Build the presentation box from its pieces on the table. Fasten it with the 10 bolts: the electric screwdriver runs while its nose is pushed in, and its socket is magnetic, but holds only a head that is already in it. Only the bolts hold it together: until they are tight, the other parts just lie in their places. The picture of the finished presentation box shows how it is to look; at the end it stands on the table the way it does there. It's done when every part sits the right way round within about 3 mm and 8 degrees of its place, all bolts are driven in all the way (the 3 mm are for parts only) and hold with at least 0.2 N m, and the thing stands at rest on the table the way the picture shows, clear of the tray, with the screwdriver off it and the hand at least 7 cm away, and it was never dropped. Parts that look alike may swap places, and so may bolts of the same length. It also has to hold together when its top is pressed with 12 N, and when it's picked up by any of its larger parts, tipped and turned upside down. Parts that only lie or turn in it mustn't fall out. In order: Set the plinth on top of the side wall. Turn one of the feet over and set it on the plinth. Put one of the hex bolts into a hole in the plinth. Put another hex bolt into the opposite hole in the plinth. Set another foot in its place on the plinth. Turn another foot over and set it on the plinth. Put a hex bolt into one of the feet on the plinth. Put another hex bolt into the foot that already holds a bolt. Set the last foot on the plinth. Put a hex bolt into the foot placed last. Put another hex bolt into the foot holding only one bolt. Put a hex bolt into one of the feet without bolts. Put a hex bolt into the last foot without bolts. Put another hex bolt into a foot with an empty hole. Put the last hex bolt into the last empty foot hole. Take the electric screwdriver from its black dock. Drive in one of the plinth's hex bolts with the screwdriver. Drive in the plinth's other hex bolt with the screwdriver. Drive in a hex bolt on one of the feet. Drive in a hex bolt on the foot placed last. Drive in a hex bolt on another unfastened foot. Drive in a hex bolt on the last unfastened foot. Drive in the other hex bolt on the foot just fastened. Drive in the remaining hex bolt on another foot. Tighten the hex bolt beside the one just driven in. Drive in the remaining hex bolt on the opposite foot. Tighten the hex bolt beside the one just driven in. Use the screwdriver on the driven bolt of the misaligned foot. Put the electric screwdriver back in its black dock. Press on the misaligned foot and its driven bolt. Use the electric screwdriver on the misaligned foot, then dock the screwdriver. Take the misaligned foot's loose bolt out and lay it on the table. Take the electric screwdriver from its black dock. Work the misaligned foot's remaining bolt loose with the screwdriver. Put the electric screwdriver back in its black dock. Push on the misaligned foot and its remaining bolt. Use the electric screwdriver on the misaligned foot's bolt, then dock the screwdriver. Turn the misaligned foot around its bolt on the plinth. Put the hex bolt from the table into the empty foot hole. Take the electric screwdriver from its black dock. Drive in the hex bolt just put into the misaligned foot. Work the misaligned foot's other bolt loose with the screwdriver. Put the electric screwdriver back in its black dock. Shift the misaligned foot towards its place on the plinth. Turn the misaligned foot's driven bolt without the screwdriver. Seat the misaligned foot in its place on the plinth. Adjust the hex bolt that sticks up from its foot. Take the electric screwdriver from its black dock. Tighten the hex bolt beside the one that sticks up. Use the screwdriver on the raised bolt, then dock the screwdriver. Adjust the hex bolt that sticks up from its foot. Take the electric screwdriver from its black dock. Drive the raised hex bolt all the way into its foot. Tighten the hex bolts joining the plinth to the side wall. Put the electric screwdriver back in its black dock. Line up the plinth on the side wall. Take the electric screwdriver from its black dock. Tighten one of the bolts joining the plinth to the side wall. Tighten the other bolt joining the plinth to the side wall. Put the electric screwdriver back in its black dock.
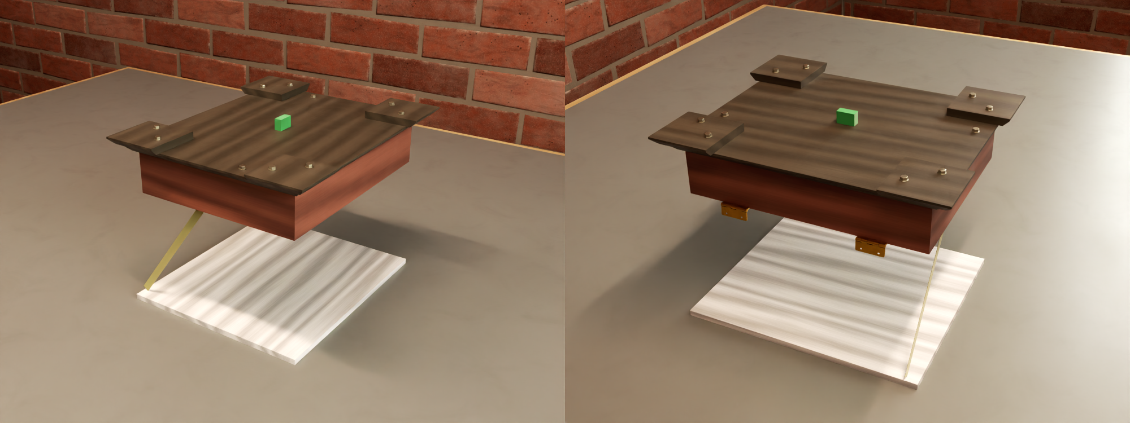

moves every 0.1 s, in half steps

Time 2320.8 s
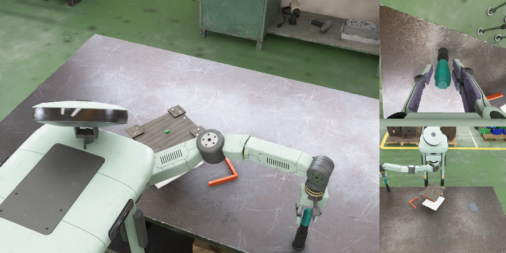C544 R596810466501600500401501510044e515763503

R500428500
R500434500
R500442500
R500456498
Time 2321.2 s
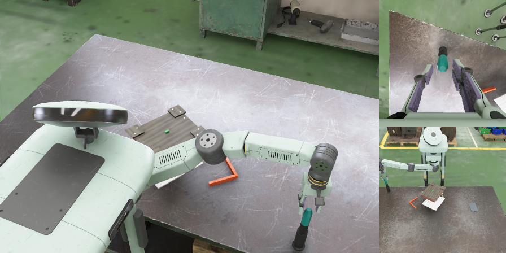C544 R596797466501600500401501510044e514758498

R500468500
R500482500
hold
hold
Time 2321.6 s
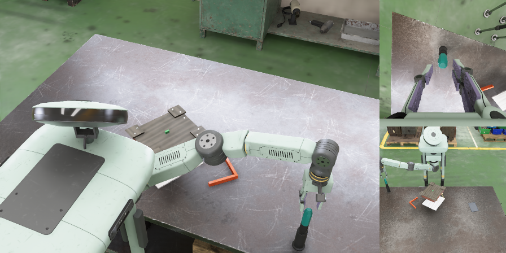C544 R596794466501600500401501510044e514756495

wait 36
R498500502500498500500
R493498507500494500500
R485494517500486500472
R469494532500474500500
